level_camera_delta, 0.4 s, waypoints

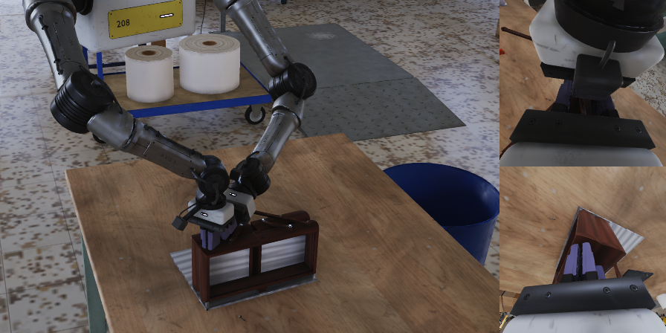R -67 995 1523, 0 100 0, -86 0 51, 5. L -55 974 1545, -47 37 -80, -86 0 51, 33. Base. Camera 1174, 1 46 89, 100 -2 0

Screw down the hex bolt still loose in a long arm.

R491524506501520500495 L504500501499519502468 B500500500
